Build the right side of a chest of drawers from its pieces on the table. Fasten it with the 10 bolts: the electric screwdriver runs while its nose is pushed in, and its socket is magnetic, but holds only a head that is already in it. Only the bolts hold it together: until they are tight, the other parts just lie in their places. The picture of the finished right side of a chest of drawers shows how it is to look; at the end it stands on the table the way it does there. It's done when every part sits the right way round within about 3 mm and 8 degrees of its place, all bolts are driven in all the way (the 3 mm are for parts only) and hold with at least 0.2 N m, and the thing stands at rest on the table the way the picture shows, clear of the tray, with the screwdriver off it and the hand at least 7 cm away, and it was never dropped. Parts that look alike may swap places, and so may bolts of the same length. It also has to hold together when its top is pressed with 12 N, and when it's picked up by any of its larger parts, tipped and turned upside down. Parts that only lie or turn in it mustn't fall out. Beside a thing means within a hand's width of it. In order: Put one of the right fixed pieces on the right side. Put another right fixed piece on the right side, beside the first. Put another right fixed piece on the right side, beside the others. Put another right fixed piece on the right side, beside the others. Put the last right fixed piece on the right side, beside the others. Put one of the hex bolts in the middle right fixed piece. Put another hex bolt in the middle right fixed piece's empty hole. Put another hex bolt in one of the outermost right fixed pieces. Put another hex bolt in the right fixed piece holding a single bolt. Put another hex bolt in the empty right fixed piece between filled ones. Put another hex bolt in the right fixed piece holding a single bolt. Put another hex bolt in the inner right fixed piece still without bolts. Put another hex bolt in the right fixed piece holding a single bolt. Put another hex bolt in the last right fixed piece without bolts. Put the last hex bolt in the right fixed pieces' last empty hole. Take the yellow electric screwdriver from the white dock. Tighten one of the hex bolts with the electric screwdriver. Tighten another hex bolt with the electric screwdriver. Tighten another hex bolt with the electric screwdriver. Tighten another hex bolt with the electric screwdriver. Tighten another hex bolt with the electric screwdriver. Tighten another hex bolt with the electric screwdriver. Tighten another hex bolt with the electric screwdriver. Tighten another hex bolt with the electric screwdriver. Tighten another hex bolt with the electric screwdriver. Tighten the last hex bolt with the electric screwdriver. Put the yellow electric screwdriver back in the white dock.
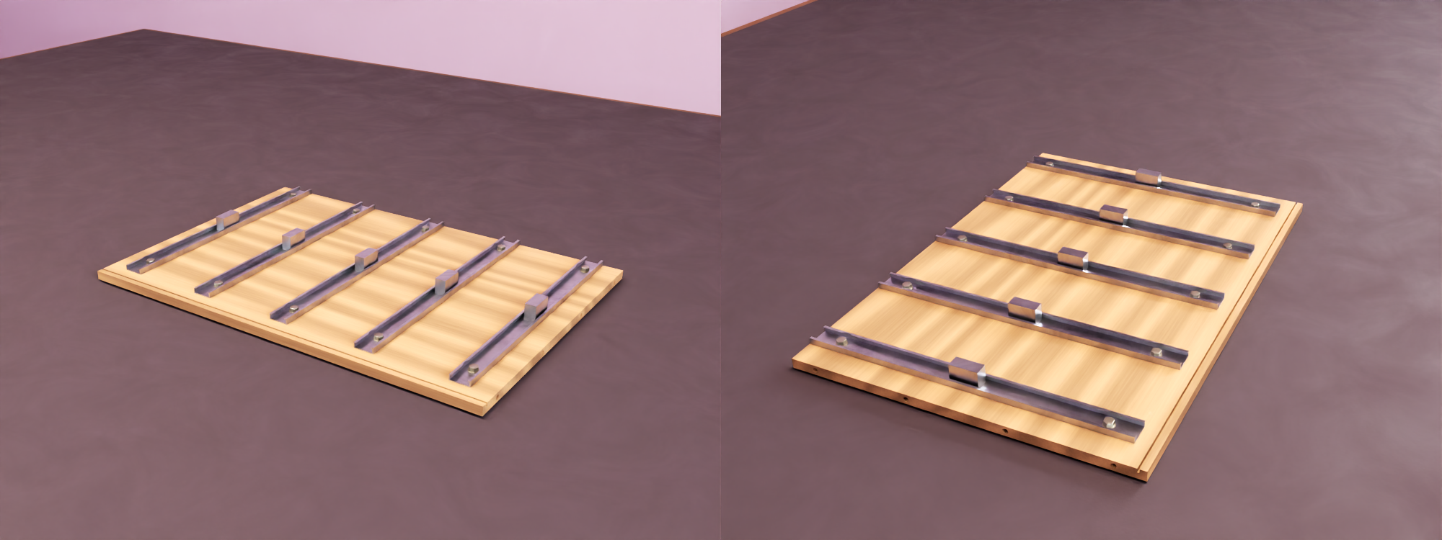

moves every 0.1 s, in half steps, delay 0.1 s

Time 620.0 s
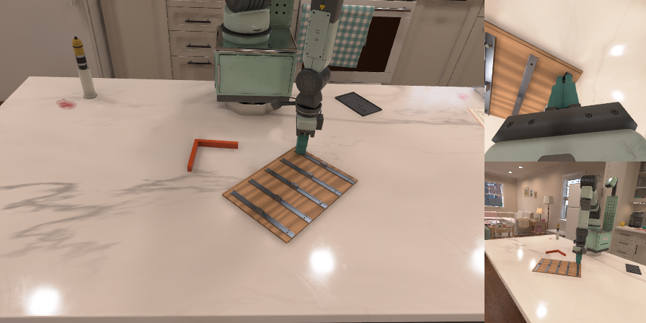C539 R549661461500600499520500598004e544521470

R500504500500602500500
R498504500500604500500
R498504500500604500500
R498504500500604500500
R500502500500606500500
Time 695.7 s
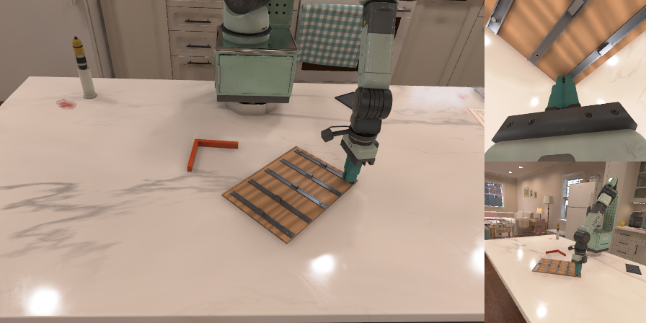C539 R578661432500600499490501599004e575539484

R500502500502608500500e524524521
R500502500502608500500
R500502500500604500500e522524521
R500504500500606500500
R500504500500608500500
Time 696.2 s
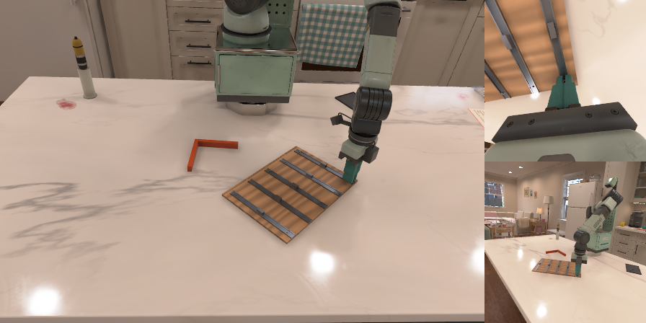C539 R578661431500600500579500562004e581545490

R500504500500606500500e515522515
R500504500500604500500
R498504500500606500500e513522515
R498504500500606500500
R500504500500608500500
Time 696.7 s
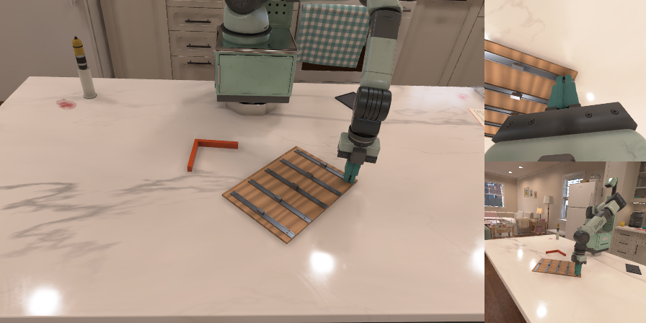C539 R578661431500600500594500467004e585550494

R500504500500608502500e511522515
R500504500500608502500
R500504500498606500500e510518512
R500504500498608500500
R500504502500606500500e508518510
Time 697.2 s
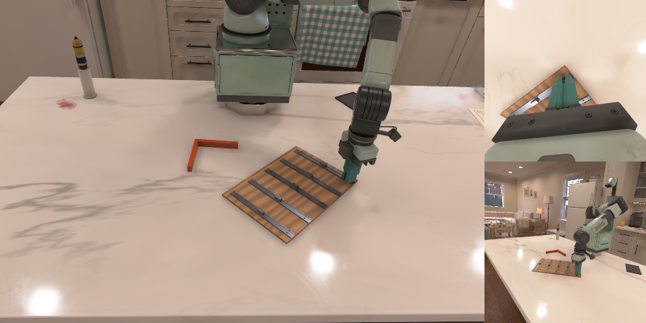C539 R578661432500600500521500402004e587555497

R500504502500608500500
R500504502500608500500
R500504502500608500500e507514507
R500502502500606500500
R500502502500608500500e506516509
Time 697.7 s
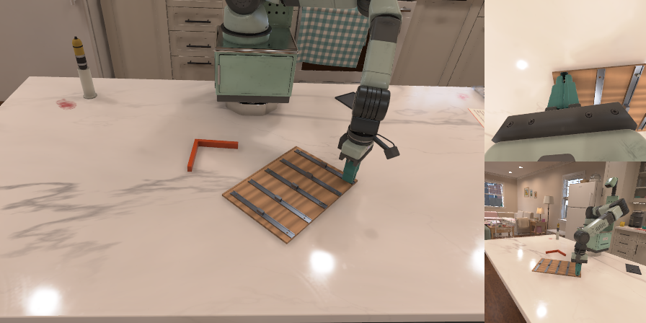C539 R578661432501600499429500429004e589558500

R500504500502608500500
R500504500502590500500
R500504500500548500500
hold
R500504500500502500500
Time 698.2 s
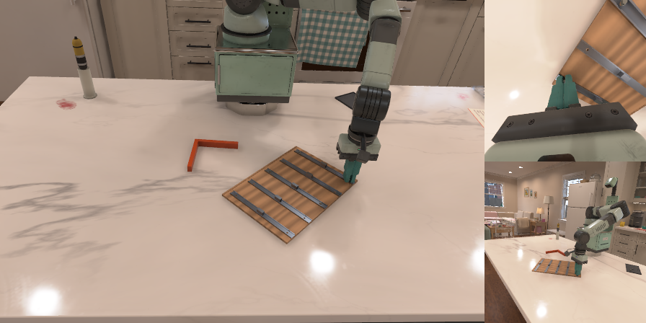C539 R578661432500600500400500504004e590560501

hold
hold
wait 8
R500502500
R500500502
R500498502e503504505
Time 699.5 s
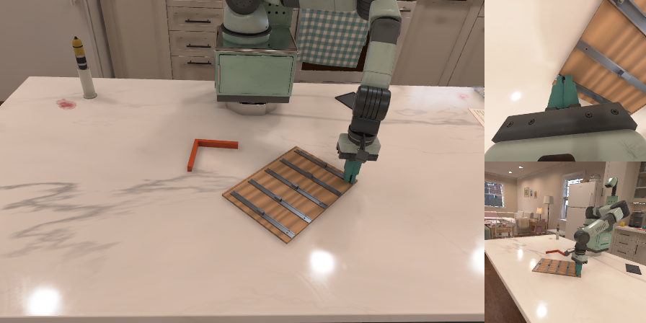C539 R578661432500600500400500505004e590560501

R500496502
hold
R500496500
hold
hold
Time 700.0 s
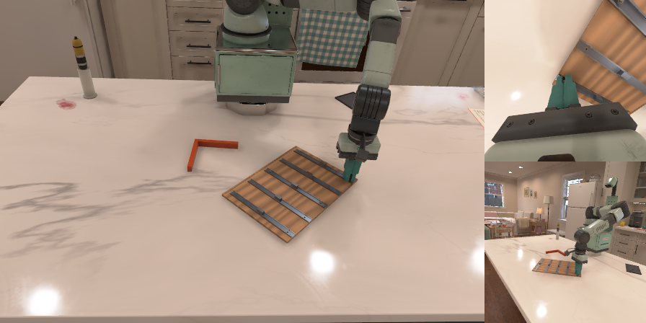C539 R578660432500600500400500505004e590560502

hold
hold
hold
hold
hold
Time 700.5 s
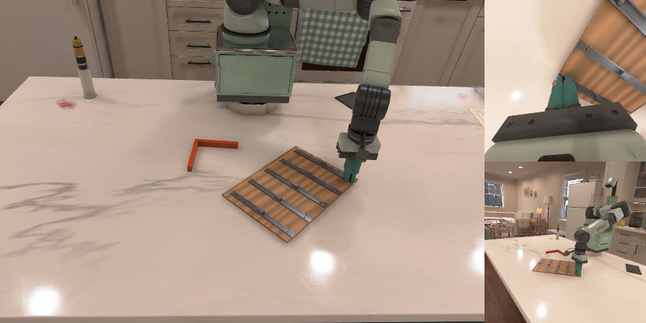C539 R578660432500600500400500504004e590560502

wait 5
R500500500500500500508
R500500498
R500500498
hold
R500502500500500500514
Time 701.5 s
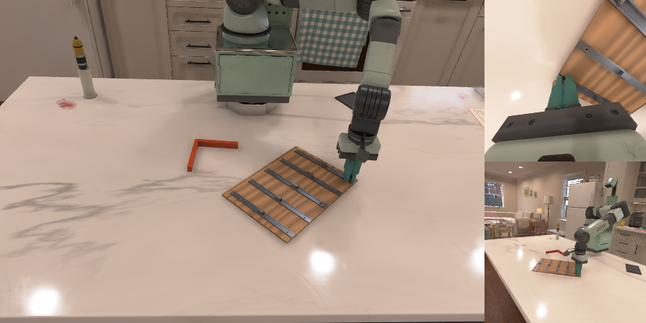C539 R578661432500600500400500504005e590560501

R500502500500500500507
R500500500500500500497
hold
R500500500
R500500500500500500497
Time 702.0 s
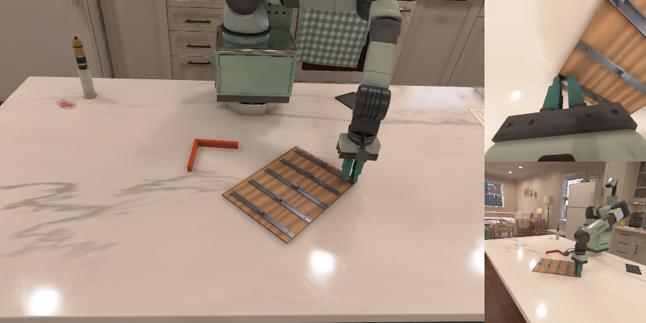C539 R578661432500600500400500504016e590560501

hold
hold
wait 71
R502496500
R502490500
R500484500
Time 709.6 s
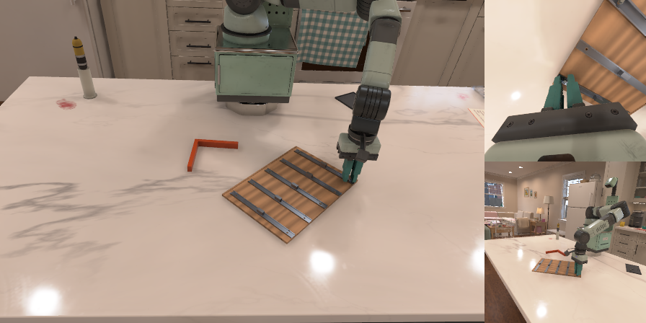C539 R578660432500600500400500504013e590560501

R500482502
R500484502
R500486500
hold
hold
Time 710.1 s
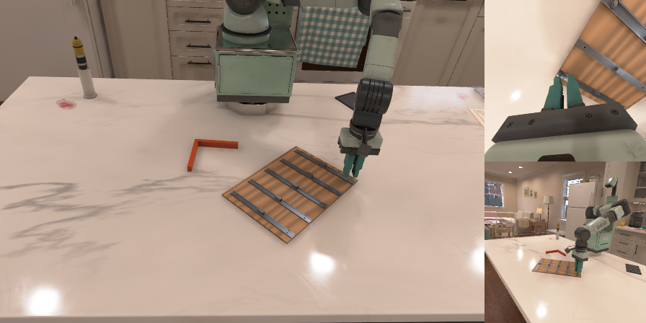C539 R578656432500600500400500504013e590557502

hold
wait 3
Re490476488
Re479452473
Re472444466
Re470448465
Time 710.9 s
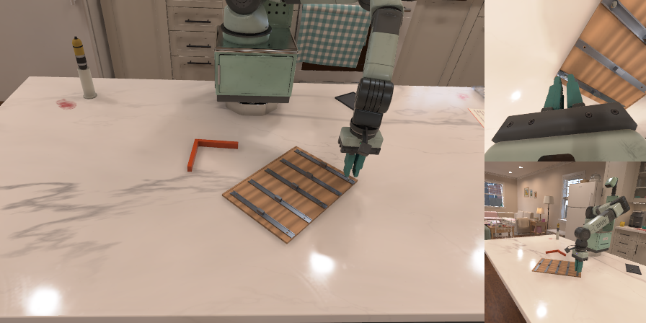C539 R578656432501600500400501504013e588552499

Re466452464
Re472462470
hold
hold
hold
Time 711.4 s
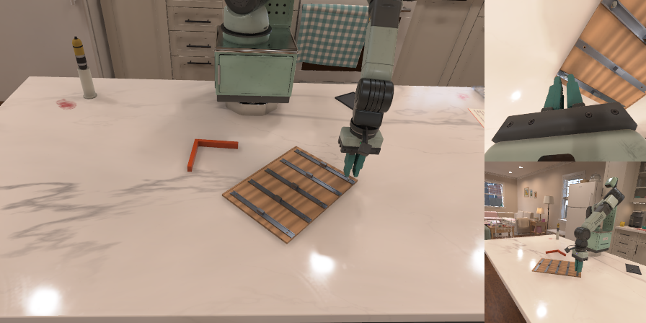C539 R578656432501600500400501504013e581541492

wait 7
R502498502500496500500
R501496506502490498500
R501494515507478497500
R501490527509464496500
R504486538512452492500
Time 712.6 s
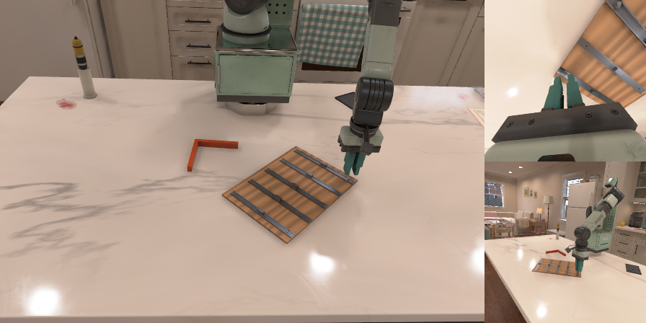C539 R579655434501600502400501496013e580540491

R508482542513442488500
R511484545513434486500
R509486547513432484500
R509488547512430480500
R510490543511430478500
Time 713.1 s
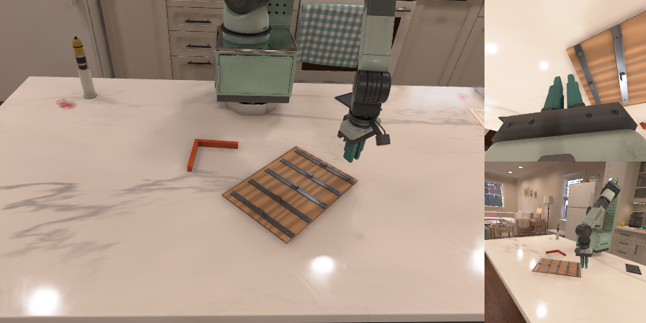C539 R581651445507599515418515445013e574531489

R512492541509432477500
R513494546509432475500
R513496548507434475500
R513496546506434473500
R513498544504434470500
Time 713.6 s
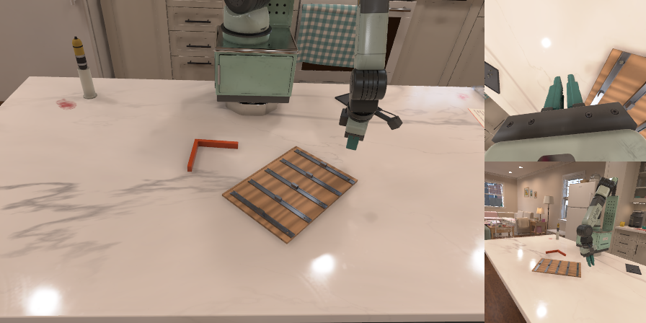C539 R584649457514594530472533410013e567526484

R513498544503436468500
R513498544503438468500
R516500542501438465500
R516500542499438465500
R518500542499438463500
